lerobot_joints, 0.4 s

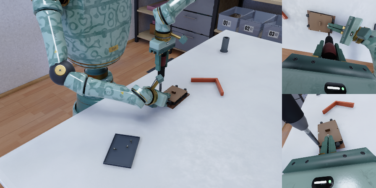R joints 41 23 -58 71 -87 58 -100, 470 8 800, -1 90 -44, 100 1 0, 2. L joints 97 13 -102 97 -119 93 56, 433 7 934, -1 0 -100, 0 -100 0, 34. Torso joints 332. Base. Camera 1022 -780 1446, -55 62 -55, 75 67 0
{"right_j1.pos": 41.5, "right_j2.pos": 22.8, "right_j3.pos": -58.1, "right_j4.pos": 71.5, "right_j5.pos": -87.3, "right_j6.pos": 58.3, "right_j7.pos": -100.0, "right_grip.pos": 2, "left_j1.pos": 96.9, "left_j2.pos": 13.0, "left_j3.pos": -102.3, "left_j4.pos": 96.7, "left_j5.pos": -119.1, "left_j6.pos": 93.0, "left_j7.pos": 56.0, "left_grip.pos": 31, "t1.pos": 332.3, "forward.pos": 0.0, "left.pos": 0.0, "turn_left.pos": 0.0}

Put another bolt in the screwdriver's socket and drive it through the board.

{"right_j1.pos": 41.5, "right_j2.pos": 22.7, "right_j3.pos": -58.2, "right_j4.pos": 71.3, "right_j5.pos": -87.5, "right_j6.pos": 58.1, "right_j7.pos": -99.9, "right_grip.pos": 0, "left_j1.pos": 96.8, "left_j2.pos": 13.1, "left_j3.pos": -102.3, "left_j4.pos": 97.1, "left_j5.pos": -119.4, "left_j6.pos": 93.0, "left_j7.pos": 56.9, "left_grip.pos": 22, "t1.pos": 332.3, "forward.pos": 0.0, "left.pos": -0.2, "turn_left.pos": 0.0}
